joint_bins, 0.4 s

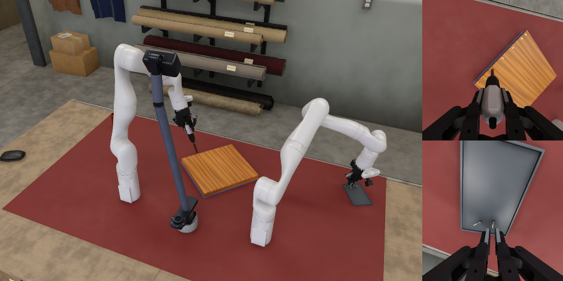R joints -13 64 59 80 -67 74 -58, 536 -669 802, 16 13 -98, -63 77 0, 8. L joints 29 12 19 117 -22 44 0, 424 180 967, 13 -23 -97, 5 -97 24, 29. Camera -997 -499 2074, 74 29 -60, 37 -93 1

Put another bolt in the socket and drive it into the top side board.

128 128 128 128 128 128 128 27 145 137 130 111 149 140 96 44
